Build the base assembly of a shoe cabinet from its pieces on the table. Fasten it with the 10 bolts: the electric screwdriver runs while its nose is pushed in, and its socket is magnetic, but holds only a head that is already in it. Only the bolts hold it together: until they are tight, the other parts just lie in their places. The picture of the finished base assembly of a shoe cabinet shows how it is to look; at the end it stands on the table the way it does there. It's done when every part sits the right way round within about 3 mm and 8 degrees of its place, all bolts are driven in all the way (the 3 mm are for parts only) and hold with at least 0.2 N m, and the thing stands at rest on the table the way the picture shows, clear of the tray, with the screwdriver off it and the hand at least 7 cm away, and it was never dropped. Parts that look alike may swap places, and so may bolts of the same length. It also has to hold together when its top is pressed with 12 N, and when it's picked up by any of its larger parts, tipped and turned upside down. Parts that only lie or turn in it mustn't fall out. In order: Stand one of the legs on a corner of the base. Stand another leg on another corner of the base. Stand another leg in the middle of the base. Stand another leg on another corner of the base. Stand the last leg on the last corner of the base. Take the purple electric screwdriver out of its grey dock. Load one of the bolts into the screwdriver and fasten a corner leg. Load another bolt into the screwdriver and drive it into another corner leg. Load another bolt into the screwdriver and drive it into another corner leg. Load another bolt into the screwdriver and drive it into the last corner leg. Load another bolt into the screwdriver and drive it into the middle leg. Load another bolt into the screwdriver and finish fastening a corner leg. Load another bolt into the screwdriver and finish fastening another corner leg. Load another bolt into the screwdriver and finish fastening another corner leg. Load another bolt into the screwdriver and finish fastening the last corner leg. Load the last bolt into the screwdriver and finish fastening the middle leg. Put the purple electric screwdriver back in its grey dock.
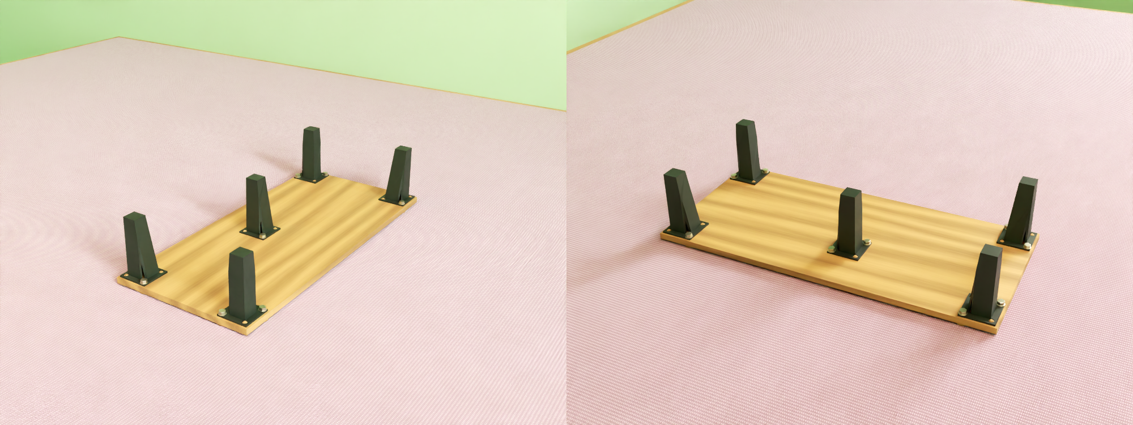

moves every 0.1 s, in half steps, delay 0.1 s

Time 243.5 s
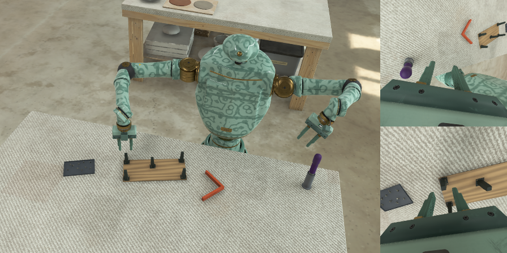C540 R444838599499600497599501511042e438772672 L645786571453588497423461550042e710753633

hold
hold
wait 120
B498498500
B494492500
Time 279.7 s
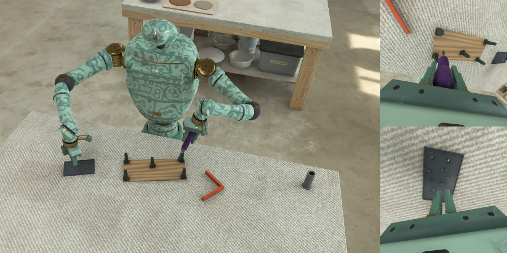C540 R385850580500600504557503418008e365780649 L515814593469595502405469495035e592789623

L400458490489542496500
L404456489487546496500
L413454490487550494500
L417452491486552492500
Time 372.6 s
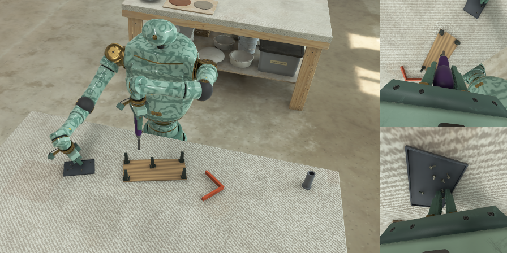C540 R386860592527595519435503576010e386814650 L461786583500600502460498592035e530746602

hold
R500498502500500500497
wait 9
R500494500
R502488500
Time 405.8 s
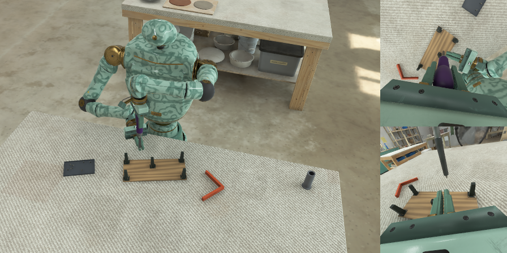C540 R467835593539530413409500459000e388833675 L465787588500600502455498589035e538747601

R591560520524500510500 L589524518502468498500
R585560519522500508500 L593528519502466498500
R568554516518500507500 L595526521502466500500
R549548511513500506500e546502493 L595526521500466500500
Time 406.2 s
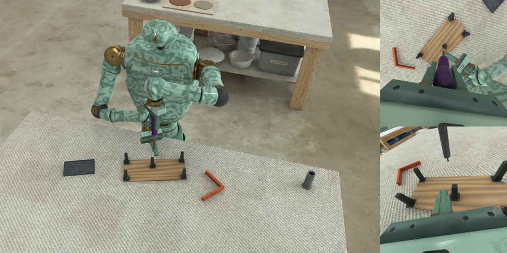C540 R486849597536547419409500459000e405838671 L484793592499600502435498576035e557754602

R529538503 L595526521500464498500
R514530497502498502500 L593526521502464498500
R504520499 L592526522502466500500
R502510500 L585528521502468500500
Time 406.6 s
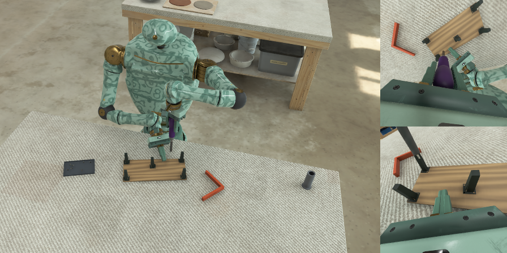C540 R491856597535551421409500459000e409838671 L501798595499600502419498559035e572758606

R500508500 L571534519502474500500
R498510500 L550542515502480498500
L526548509500488498500
L509552504
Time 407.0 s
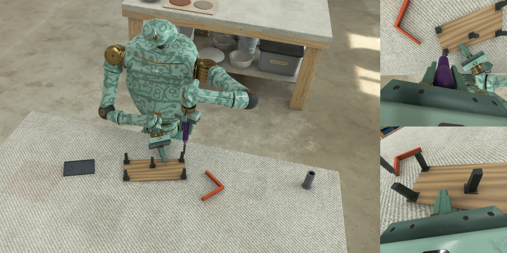C540 R492856597536550421409500458000e409838672 L517807600499600502409498541035e587766615

L501548504
R498510500 L496540503
L497526505
L498514502
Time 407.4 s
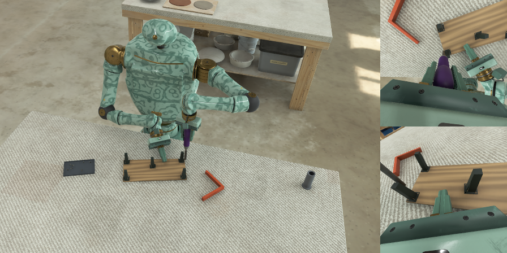C540 R492856597536550421409500458000e409838672 L517818600499600502408498540035e588770616

hold
hold
hold
hold
hold
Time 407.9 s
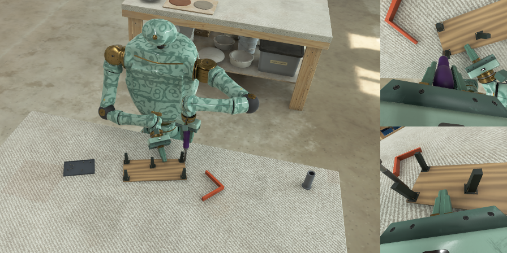C540 R492856597536550421409500458000e409838672 L517819600499600502408498540035e588771616

hold
hold
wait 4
L500500502
L496502503
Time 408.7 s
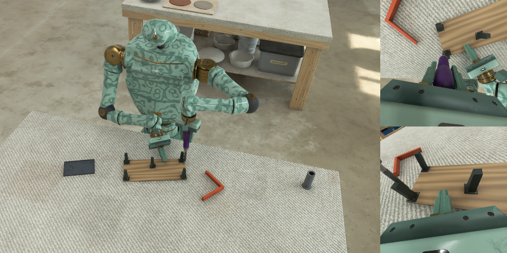C540 R492856597536550421409500458000e409838672 L517819600499600502408498540035e588771616

L496502503
L496500503
L496500503
L498502502
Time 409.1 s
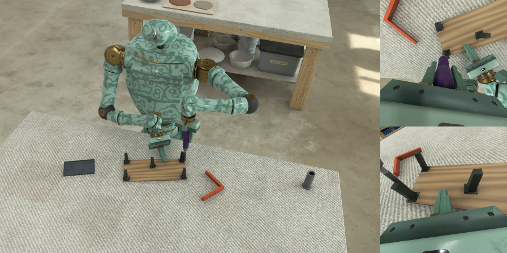C540 R492856597536550421409500458000e409838672 L516820601499600502408498540035e587771615

hold
L500500500
L498502500
L500504502
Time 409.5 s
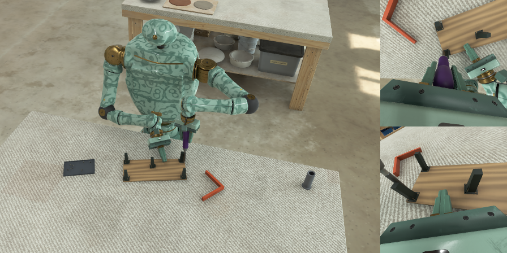C540 R492856597536550421409500458000e409838672 L516820601499600502408498540035e587772615

hold
L500500500
hold
L500498500502500500500
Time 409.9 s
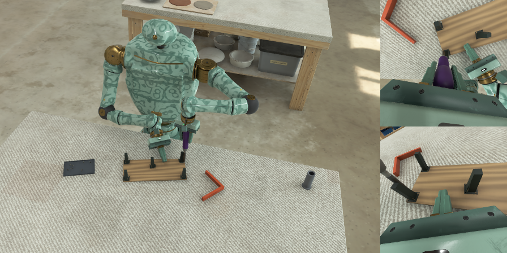C540 R492856597536550421409500458000e409838672 L516821601499600502408498540035e587772615

hold
hold
hold
L500500500
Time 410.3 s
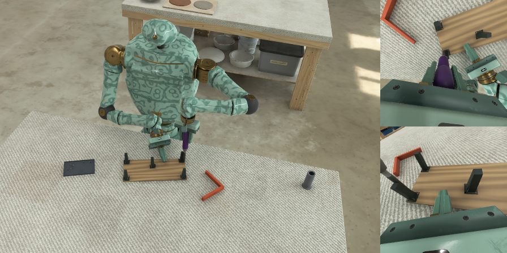C540 R492856597536550421409500458000e409838672 L516821601499600502408498540035e588772615

L500502500
L500504500
L500506500
L500508502
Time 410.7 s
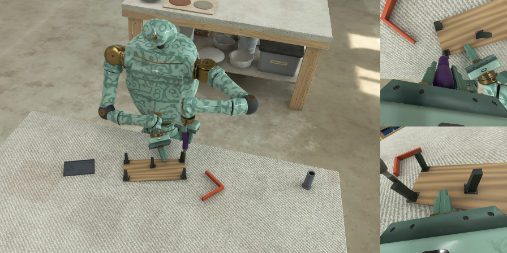C540 R492856597536550421409500458000e409838672 L516822601499600502408498540035e587772615

L500508502
L500508502
L500508500
L500510500
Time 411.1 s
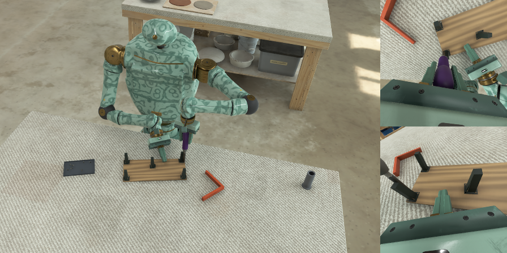C540 R492856597536550421409500458000e409838672 L516822601499600501408498540035e587773615

hold
hold
hold
L500508502
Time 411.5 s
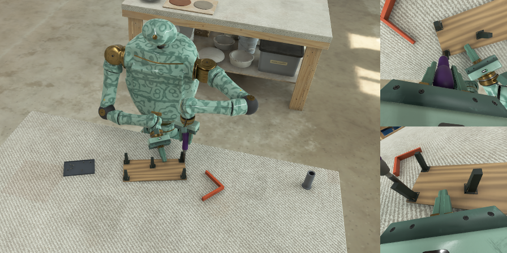C540 R492856597536550421409500458000e409838672 L516822601499600502408498540035e587773615

hold
hold
L502508502
hold
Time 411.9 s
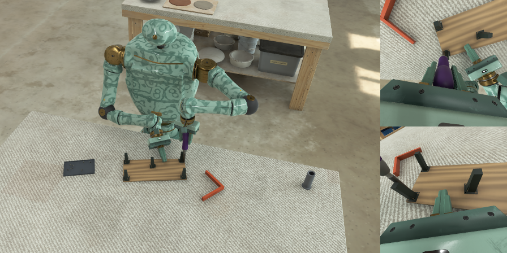C540 R492856597536550421409500458000e409838672 L516823601499600501408498540035e587773615

L500508502
hold
hold
hold
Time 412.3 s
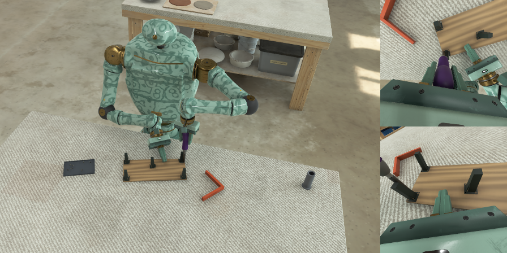C540 R492856597536550421409500458000e409838672 L516823601499600501408499540035e587773615

L502508502
hold
L500508502
hold
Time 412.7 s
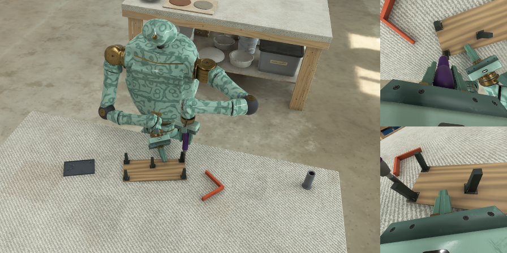C540 R492856597536550421409500458000e409838672 L516823601499600501408498540035e588773616

L500508500
L500510500
hold
L500508502
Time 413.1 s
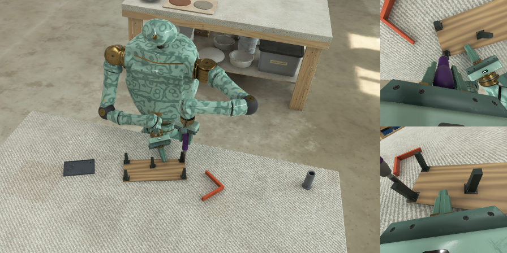C540 R492856597536550421409500458000e409838672 L516823601499600502408498540035e587773615

hold
hold
hold
hold
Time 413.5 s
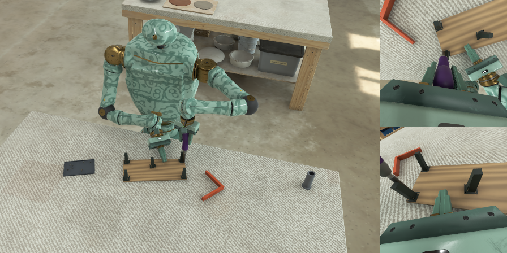C540 R492856597536550421409500458000e409838672 L516823601499600501408498540035e587773615

L500508502
hold
hold
hold
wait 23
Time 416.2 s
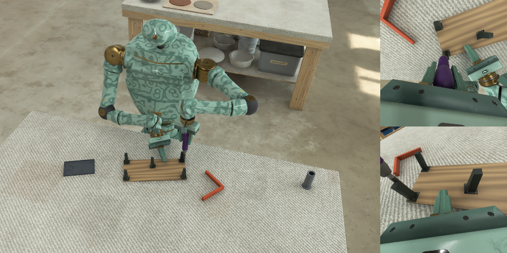C540 R492856597536550421409500458000e409838672 L516823601499600501408499540035e587773615

hold
hold
hold
hold
